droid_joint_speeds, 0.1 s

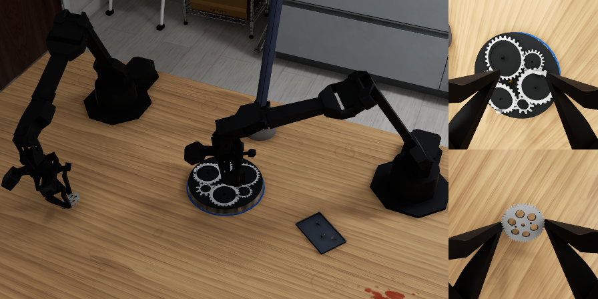R joints 7 28 86 23 68 51, 512 -336 56, -5 36 -93, 80 57 18, 57. L joints 57 35 66 12 91 -10, 282 48 90, -29 5 -96, 88 41 -24, 62. Camera 1323 502 1231, -66 -31 -68, -41 91 -1

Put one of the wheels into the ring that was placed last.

[0.24, -0.01, 0.12, 0.69, -0.06, -0.02, 0.21, -0.32, -0.25, 0.45, 1.06, -0.21, -0.22, 0.01]
